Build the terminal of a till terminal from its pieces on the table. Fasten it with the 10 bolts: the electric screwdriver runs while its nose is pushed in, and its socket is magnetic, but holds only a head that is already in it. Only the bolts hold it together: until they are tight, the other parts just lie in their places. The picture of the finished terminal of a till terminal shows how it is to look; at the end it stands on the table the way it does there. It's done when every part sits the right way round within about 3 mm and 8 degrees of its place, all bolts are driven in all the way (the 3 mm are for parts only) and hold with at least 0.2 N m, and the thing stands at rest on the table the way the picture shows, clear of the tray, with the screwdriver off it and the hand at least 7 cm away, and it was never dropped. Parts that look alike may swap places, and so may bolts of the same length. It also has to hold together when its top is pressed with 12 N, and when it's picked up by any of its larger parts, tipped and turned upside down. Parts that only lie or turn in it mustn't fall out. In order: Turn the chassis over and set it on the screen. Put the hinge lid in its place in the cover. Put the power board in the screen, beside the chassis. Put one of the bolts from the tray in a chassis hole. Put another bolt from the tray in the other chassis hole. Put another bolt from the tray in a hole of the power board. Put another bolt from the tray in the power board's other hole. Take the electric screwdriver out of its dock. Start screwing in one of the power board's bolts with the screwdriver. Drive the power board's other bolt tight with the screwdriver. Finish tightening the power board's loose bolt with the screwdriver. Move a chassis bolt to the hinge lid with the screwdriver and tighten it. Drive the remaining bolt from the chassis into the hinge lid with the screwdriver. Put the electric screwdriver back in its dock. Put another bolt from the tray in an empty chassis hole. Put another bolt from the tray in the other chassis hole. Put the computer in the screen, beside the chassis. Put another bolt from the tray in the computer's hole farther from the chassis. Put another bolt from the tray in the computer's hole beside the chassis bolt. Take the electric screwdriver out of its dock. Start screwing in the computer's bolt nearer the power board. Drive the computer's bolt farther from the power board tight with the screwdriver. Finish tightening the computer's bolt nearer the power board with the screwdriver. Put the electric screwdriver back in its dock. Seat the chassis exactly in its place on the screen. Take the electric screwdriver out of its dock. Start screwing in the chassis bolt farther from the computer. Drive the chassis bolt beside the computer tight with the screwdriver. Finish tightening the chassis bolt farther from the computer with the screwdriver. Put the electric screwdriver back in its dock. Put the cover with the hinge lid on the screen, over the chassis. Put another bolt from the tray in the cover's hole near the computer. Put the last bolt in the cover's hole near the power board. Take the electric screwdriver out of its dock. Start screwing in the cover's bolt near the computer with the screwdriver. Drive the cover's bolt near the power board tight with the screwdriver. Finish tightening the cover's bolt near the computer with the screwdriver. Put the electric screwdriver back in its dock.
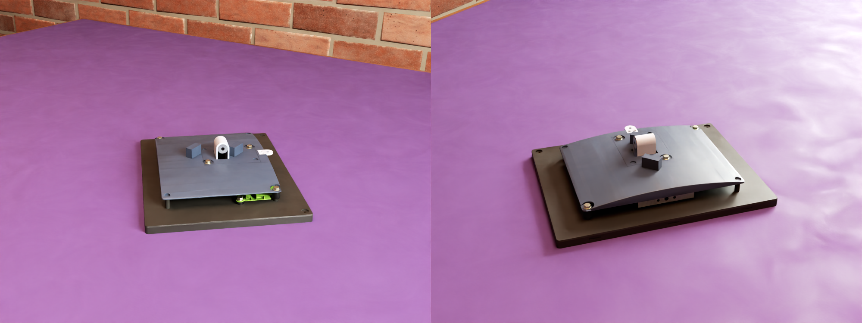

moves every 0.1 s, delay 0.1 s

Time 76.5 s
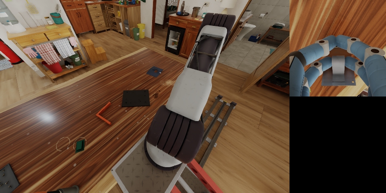C550 R609634443501600506597501474000t518493646i518504647m482516646r482485646e567530365 E455550

R494504484
R494506485
R495506484
R497508485
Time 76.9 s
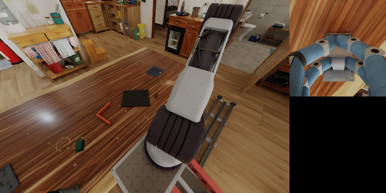C550 R606636436501600506597501474000t518493646i518504647m482516646r482485646e566524362 E455550

R499509486
R499510488
R499511489
R499512491
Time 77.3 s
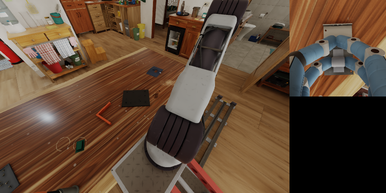C550 R606640431500600506597501474000t518493646i518504647m482516646r482485646e567522361 E455550

R500511493
R499511494
R498510494
R498508495
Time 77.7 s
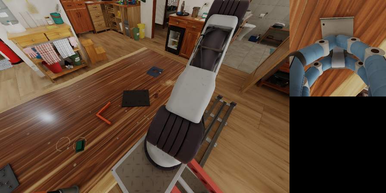C550 R605645428500600506597501474000t518493646i518504647m482516646r482485646e567523361 E455550

R499504498
hold
R500500500
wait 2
Rt500506496i500489494m500489496r500511495
Rt500497499i500501498m500496499r500503498
Rt500487500i500515500m500505500r500494500
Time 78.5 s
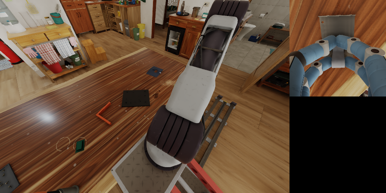C550 R605646427500600506597501474000t518492646i518504646m482516646r482485646e568523361 E455550

Rt500485501i500520501m500508501r500492501
Rm500508501r500491501
Rt500494500m500505500r500495500
Rt500498500i500504500m500502500
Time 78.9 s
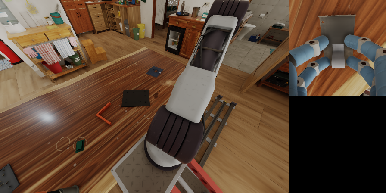C550 R605646427500600506597501474028t518477647i518522647m482524647r482477647e568523361 E455550

hold
R500497500
R500492501m500499500
R500485501
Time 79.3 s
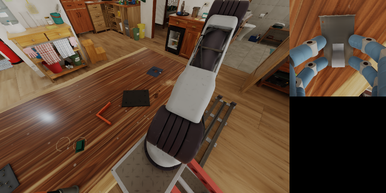C550 R605645427500600506597501474032t518476647i518524647m482525647r482476646e567523361 E455550

R500480501
R500479500
R500482499
R500489499
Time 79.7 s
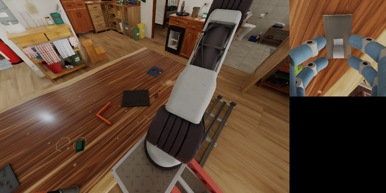C550 R605637427500600506597501474032t518476647i518524647m482524647r482476646e566518358 E455550

R500495500
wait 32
Rt500501500i500499500m500499500
R499499500500499500500r500501500
R498497499500497500500
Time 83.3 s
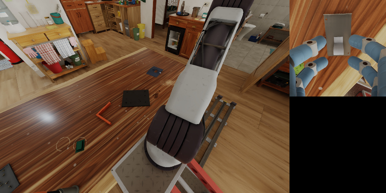C550 R605636427500600506597501474031t518477647i518524647m482523647r482476646e566517358 E455550

R497496499499491499500
R497496499499484499500
R497496499499475499500
R497496498499468499500
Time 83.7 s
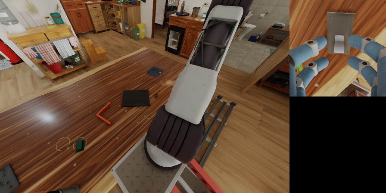C550 R604634426501600505600500491030t518477647i518523647m482523646r482477646e565516357 E455550

R496497498499462499500
R496498498499460499500
R496498498498459499500
R496499498498458499500
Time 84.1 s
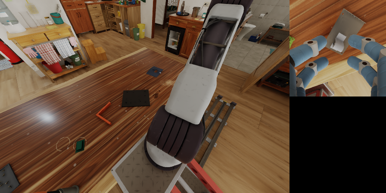C550 R602633426500600504593499537030t518477647i518523647m482523646r482477646e564515357 E455550

R497499497499458499500
R497500497499460499500
R497501498499465500500
R497503498499471500500
